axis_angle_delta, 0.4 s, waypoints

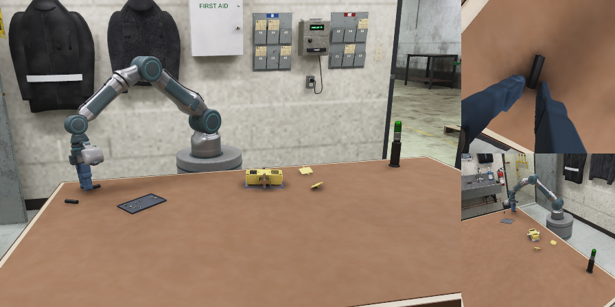R 621 -242 17, 7 14 -99, 49 86 15, 22. Base. Camera 1696 798 550, -89 -36 -28, -37 93 -2

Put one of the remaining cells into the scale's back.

position: 0.0 -0.2 -0.6
